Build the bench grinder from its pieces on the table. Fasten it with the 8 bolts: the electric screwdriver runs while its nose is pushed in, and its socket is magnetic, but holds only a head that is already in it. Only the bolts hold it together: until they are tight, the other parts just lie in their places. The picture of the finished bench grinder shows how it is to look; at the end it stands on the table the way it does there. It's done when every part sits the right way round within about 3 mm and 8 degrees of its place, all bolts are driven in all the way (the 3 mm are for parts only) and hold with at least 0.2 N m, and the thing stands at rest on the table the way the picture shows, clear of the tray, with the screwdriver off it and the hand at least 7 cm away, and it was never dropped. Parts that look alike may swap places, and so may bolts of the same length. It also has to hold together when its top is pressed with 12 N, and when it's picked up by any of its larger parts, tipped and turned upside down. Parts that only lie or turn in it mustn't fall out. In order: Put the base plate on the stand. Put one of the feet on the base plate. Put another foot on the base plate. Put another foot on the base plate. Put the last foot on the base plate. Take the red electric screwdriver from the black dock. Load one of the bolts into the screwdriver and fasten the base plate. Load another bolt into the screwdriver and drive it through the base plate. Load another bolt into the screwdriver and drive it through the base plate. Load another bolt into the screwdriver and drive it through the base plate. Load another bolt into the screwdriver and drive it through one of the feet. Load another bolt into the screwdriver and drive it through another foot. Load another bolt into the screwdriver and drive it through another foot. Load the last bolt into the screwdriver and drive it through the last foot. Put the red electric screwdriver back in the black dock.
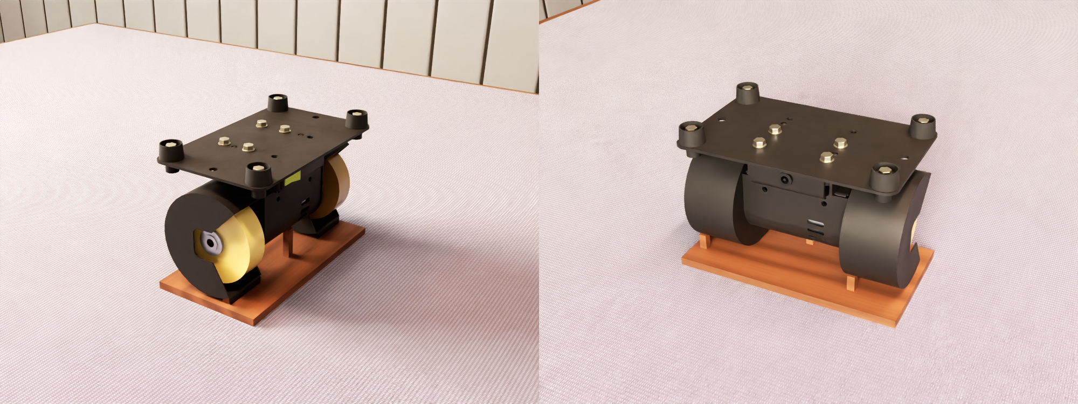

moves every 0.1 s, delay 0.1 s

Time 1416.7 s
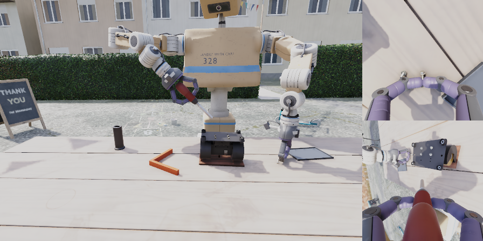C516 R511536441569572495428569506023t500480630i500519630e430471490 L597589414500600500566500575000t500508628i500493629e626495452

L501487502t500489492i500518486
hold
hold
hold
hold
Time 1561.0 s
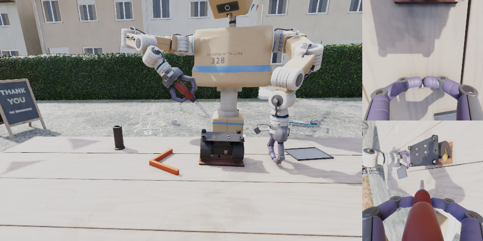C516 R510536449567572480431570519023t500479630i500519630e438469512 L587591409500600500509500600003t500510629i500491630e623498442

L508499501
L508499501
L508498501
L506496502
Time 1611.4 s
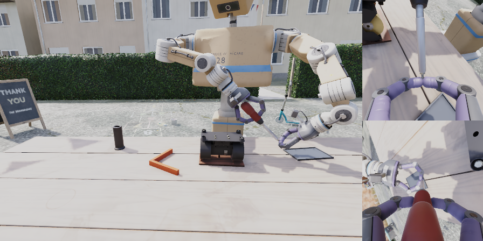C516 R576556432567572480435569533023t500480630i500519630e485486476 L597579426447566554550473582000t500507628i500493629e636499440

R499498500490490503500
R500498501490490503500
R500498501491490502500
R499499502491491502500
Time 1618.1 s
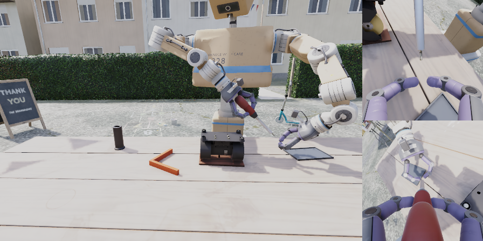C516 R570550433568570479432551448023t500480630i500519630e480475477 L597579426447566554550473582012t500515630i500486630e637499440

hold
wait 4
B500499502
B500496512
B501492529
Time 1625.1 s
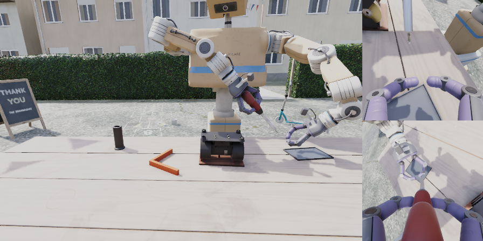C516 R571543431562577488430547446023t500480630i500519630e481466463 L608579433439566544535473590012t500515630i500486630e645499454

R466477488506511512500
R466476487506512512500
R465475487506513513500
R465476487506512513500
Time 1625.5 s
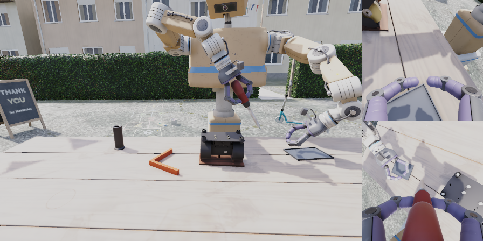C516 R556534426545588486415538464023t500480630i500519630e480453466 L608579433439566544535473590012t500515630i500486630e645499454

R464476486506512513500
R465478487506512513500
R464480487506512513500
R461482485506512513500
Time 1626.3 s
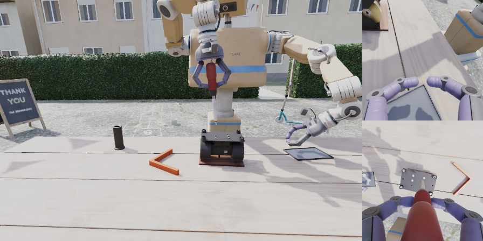C516 R524523413506600494400507502023t500480630i500519630e495443469 L608579433439566544535473590012t500515630i500486630e645499454

R484513493503507507500
R491516498501504505500
R496514501
R498508502500500501500
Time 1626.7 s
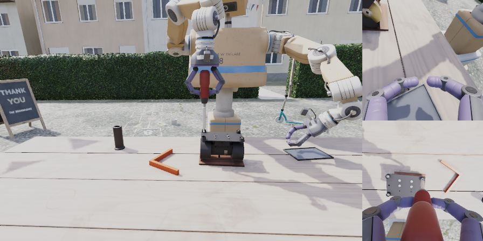C516 R519530411499600497400499509023t500480630i500519629e501449467 L608579433439566544535473590012t500515630i500486630e645499454

R498503502
hold
hold
Ri500478487
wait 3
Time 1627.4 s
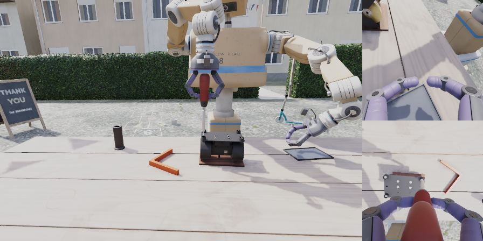C516 R519531411498600497400499509023t500479630i500519630e501449467 L608579433439566544535473590012t500515630i500486630e645499454

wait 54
R499501504
R500505505
R500505505
R499502503
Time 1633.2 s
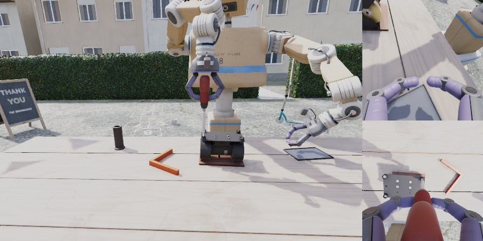C516 R520533411498600497400498508023t500479630i500519630e500450466 L608579433439566544535473590012t500515630i500486630e645499454

R499501502
R499501501
R499500502
R499501503
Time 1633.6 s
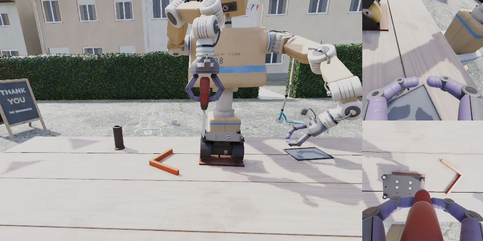C516 R520534411498600497400499509023t500480630i500519629e500451466 L608579433439566544535473590012t500515630i500486630e645499454

hold
R499501502
hold
hold
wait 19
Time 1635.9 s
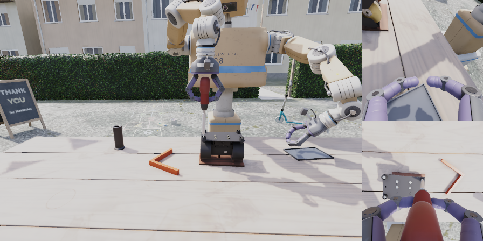C516 R520534411498600497400498509023t500479630i500519629e500451466 L608579433439566544535473590012t500515630i500486630e645499454

hold
hold
hold
Rt500514492
hold
hold
hold
hold
hold
Ri500479488
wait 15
R499500502
R499497502
R499496503
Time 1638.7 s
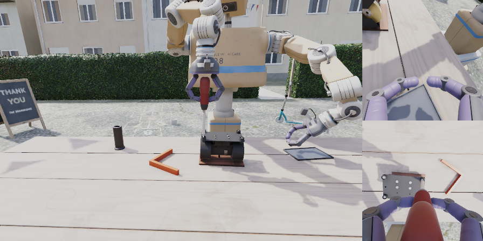C516 R520534411498600497400498509023t500479630i500519629e500451466 L608579433439566544535473590012t500515630i500486630e645499454

R499497502
hold
R499499502
R499500502
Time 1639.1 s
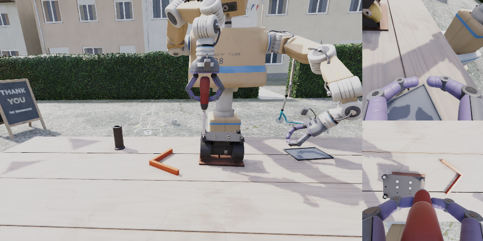C516 R520533411498600497400499509023t500480630i500519629e500450466 L608579433439566544535473590012t500515630i500486630e645499454

hold
R499499503
R499500503
hold
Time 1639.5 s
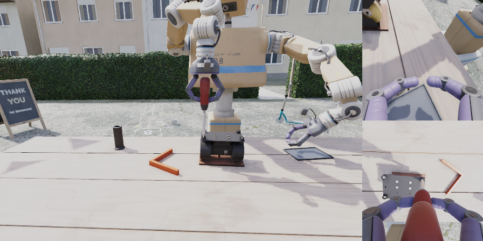C516 R520534411498600497400499509023t500480630i500519629e500451466 L608579433439566544535473590012t500515630i500486630e645499454

hold
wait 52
R499500503
R499501503
R498501502
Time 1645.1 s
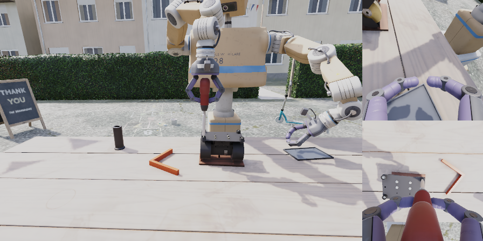C516 R520535411498600497400499509023t500480630i500519629e500451466 L608579433439566544535473590012t500515630i500486630e645499454

hold
R499500502
hold
R499500502t500514491
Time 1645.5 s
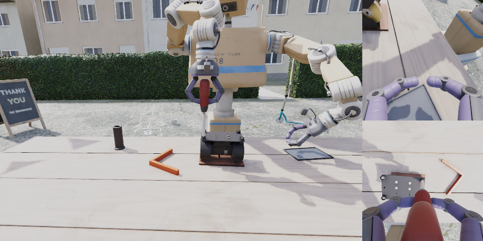C516 R520536411498600497400499509023t500480630i500519629e500452466 L608579433439566544535473590012t500515630i500486630e645499454

R499500503
hold
hold
R499499502
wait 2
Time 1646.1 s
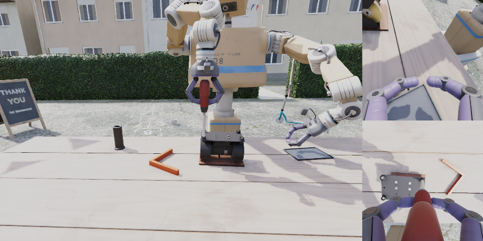C516 R520536411498600497400498509023t500480630i500519629e500452466 L608579433439566544535473590012t500515630i500486630e645499454

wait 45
R499500502
R499501502
R499501502t500514492
R499502502
hold
hold
hold
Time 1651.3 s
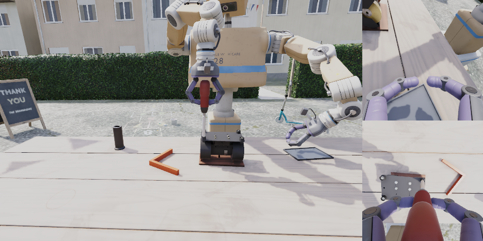C516 R520536411498600497400498509023t500480630i500519629e500452466 L608579433439566544535473590012t500515630i500486630e645499454

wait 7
R499501502
hold
R499502502
hold
R498502503
hold
R499502503
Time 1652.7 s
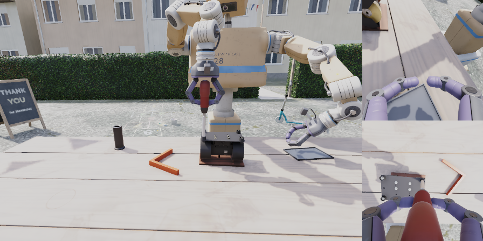C516 R520537411498600497400499509023t500480630i500519629e500452466 L608579433439566544535473590012t500515630i500486630e645499454

R499503503e502510497
R499504502
R499505502i500479489
R499506503
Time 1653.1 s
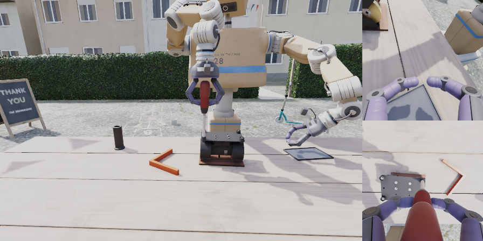C516 R520537411498600496400499509023t500479630i500519629e500454465 L608579433439566544535473590012t500515630i500486630e645499454

R498506503
R498507503
R498509503
hold
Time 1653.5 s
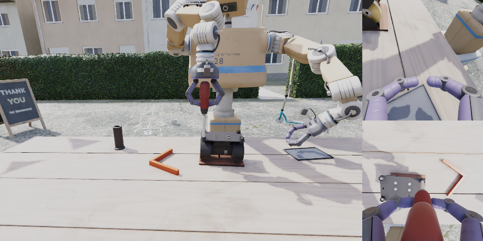C516 R520538411498600496400499509023t500479629i500519628e499454465 L608579433439566544535473590012t500515630i500486630e645499454

hold
hold
R499507503
R499507503
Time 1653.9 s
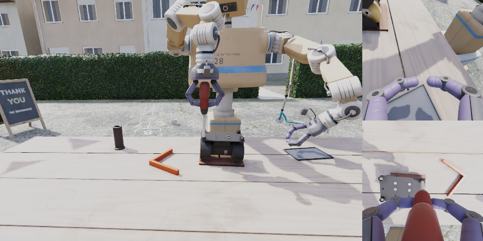C516 R520538411498600496400499509023t500480628i500519628e499455465 L608579433439566544535473590012t500515630i500486630e645499454

hold
R498508502
hold
hold
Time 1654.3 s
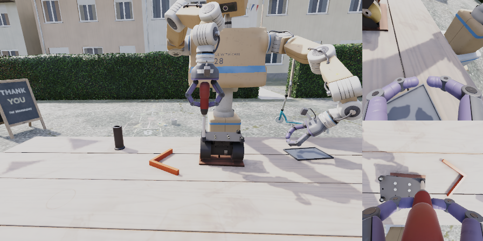C516 R520539411498600496400499509023t500480628i500519628e500455465 L608579433439566544535473590012t500515630i500486630e645499454

R499507502
hold
R499508502
hold
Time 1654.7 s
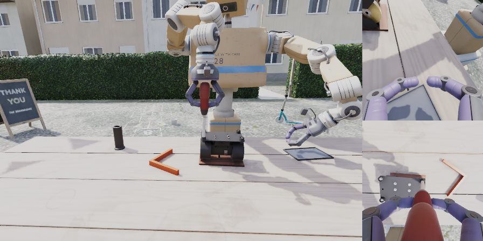C516 R520539411498600496400499509023t500480628i500519628e500455465 L608579433439566544535473590012t500515630i500486630e645499454

hold
R498507503
hold
R498507503
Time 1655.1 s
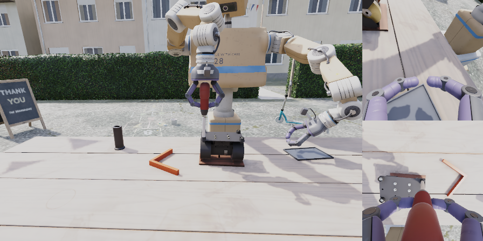C516 R520539411498600496400499509023t500480628i500519628e500455465 L608579433439566544535473590012t500515630i500486630e645499454

hold
Rt500514494
R499507503
hold
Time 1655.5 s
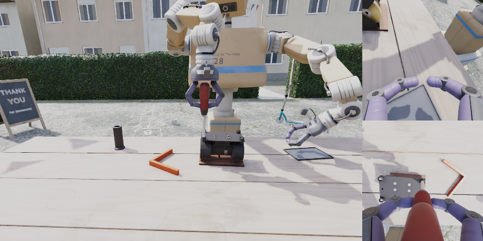C516 R520539411499600496400499508024t500479628i500519628e499455465 L608579433439566544535473590012t500515630i500486630e645499454

hold
hold
hold
hold
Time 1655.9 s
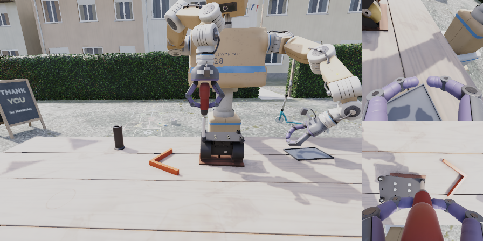C516 R520539411498600496400499509024t500479628i500519628e500455465 L608579433439566544535473590012t500515630i500486630e645499454

hold
hold
hold
hold
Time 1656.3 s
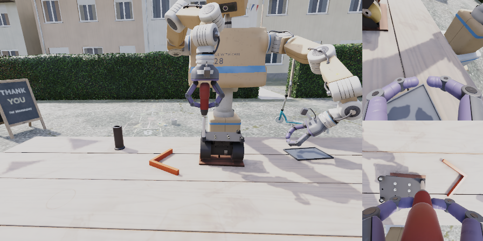C516 R520539411498600496400499509024t500479628i500519628e500455465 L608579433439566544535473590012t500515630i500486630e645499454

hold
hold
hold
hold
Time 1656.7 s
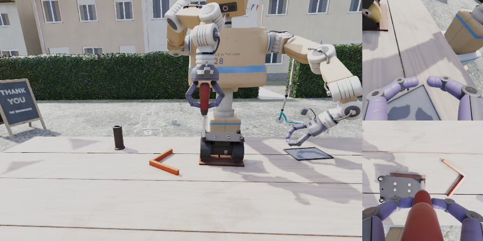C516 R520539411498600496400499509024t500479628i500519628e500455465 L608579433439566544535473590012t500515630i500486630e645499454

hold
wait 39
R498506503
R498504503
R499500502
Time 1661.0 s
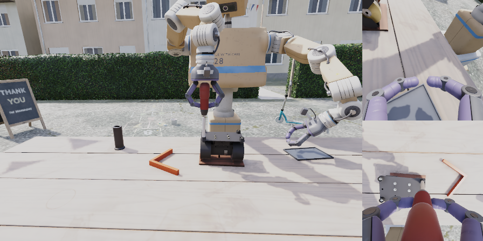C516 R520539411498600496400499509024t500479629i500519628e499455465 L608579433439566544535473590012t500515630i500486630e645499454

R499491502
R500481501
R500475501t500514492
R500472503i500478488
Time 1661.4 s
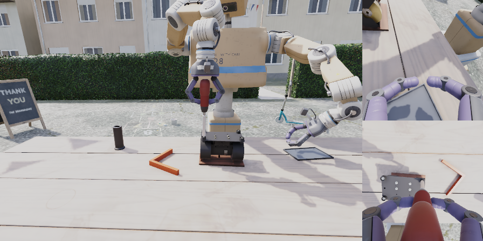C516 R520533410498600497400499508023t500479630i500519630e501452466 L608579433439566544535473590012t500515630i500486630e645499454

R499478504
R498486503
hold
R499498503
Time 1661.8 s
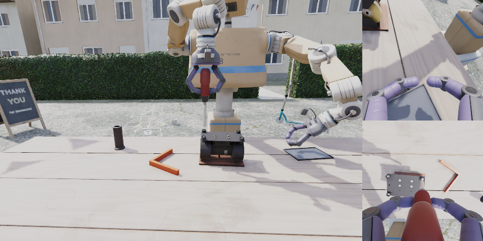C516 R520527411498600497400499509023t500479630i500519630e503449467 L608579433439566544535473590012t500515630i500486630e645499454

hold
hold
hold
hold
hold
hold
hold
Ri500478487
hold
hold
hold
hold
hold
hold
hold
hold
hold
hold
hold
hold
hold
hold
hold
hold
hold
hold
hold
hold
hold
hold
hold
hold
hold
hold
hold
hold
hold
hold
hold
hold
hold
Rt500514492
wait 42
Ri500478486
hold
hold
hold
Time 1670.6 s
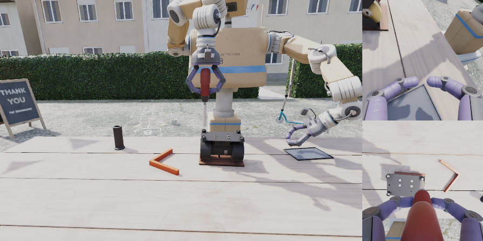C516 R520527411498600497400499509023t500479630i500519630e503449467 L608579433439566544535473590012t500515630i500486630e645499454

hold
hold
hold
hold
hold
hold
hold
hold
hold
hold
hold
hold
hold
hold
hold
hold
hold
hold
hold
hold
hold
hold
hold
hold
hold
hold
hold
hold
hold
hold
hold
hold
hold
hold
hold
hold
hold
hold
hold
hold
hold
hold
hold
Rt500514493
hold
hold
hold
Rt500514492
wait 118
R499497503
R499494503
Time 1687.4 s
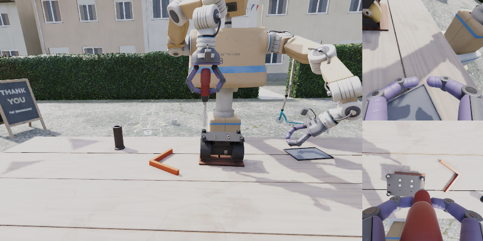C516 R520527411498600497400499509023t500479630i500519630e503448467 L608579433439566544535473590012t500515630i500486630e645499454

R497489503500501500500
R494482504500502500500
R490477507500504500500
R482473509500508500500
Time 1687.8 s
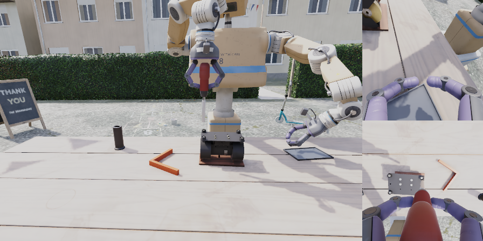C516 R518520411498600497401498512023t500479630i500519630e502444469 L608579433439566544535473590012t500515630i500486630e645499454

R473474513500510500500
R463477517500512500500
R456482521501514500500
R453486523501514500500e459484514
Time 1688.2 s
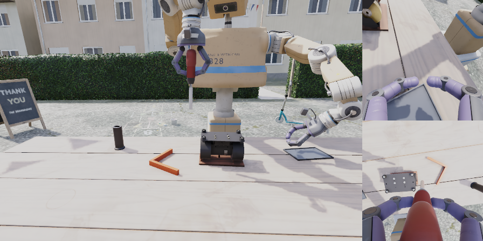C516 R503510418498600497404499529023t500479630i500519630e488436474 L608579433439566544535473590012t500515630i500486630e645499454

R453490523501514500500
R453494524501514500500
R454498523500514500500
R454499521500514500500
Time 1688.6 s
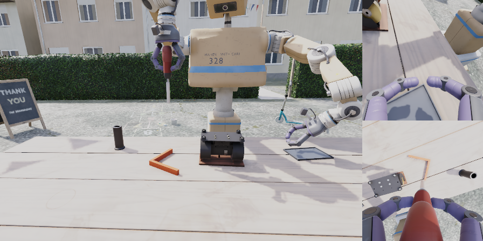C516 R483508427498600497413499549023t500479630i500519630e468432482 L608579433439566544535473590012t500515630i500486630e645499454

R454501520501514500500e474498517
R453504521501514500500
R454506522500514501500
R455507522500513501500
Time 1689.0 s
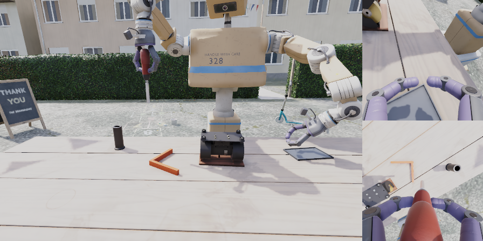C516 R463510436497600498425499566023t500479630i500519630e454433492 L608579433439566544535473590012t500515630i500486630e645499454

R454510522501514501500
R455512521500514500500
R457515520500514500500e480512514
R460518518500513501500
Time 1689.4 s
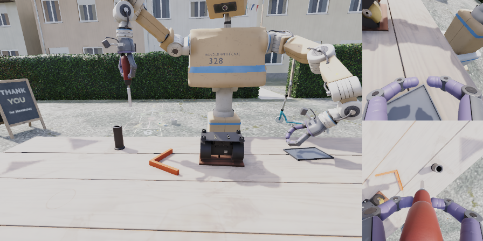C516 R443517445498600499441499580023t500479630i500519630e443438500 L608579433439566544535473590012t500515630i500486630e645499454

R464521516500513501500
R471525514500512501500
R481526510500509501500
R489523507500506501500e490520498
